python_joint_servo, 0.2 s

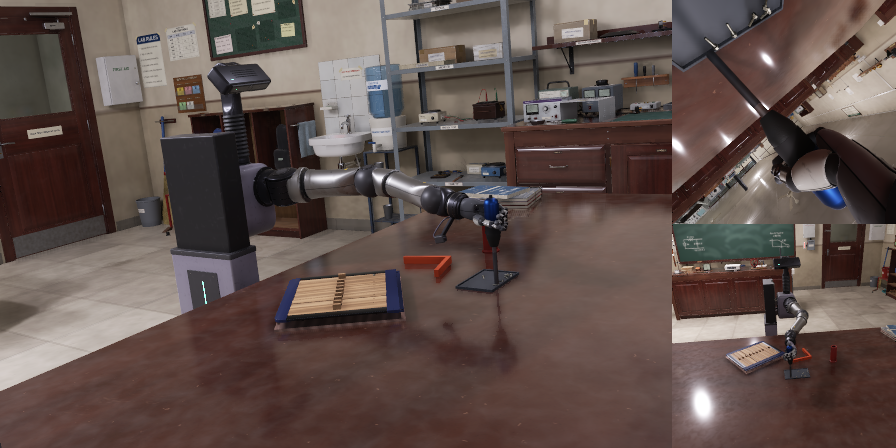R joints 103 75 -91 45 -22 21 9, -60 -896 158, -71 -69 -14, 70 -71 -8, 0, tips 13 41 102, 18 48 103, 4 36 103, -10 41 100. Torso joints 607. Base. Camera -1496 -1586 526, 76 61 -20, 60 -79 -11
arm.servo_j([1.796, 1.303, -1.590, 0.785, -0.375, 0.361, 0.166])
arm.gripper.move(0.000)
arm.move_thumb(0.013, 0.041, 0.102)
arm.move_index(0.018, 0.048, 0.103)
arm.move_middle(0.004, 0.036, 0.103)
arm.move_ring(-0.010, 0.041, 0.100)
torso.move(0.607)
base.move(0.000, 0.000, 0.000)

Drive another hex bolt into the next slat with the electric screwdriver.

arm.servo_j([1.785, 1.292, -1.565, 0.798, -0.357, 0.358, 0.138])
arm.move_thumb(0.014, 0.049, 0.099)
arm.move_index(0.017, 0.042, 0.101)
arm.move_middle(0.004, 0.034, 0.102)
arm.move_ring(-0.009, 0.040, 0.100)
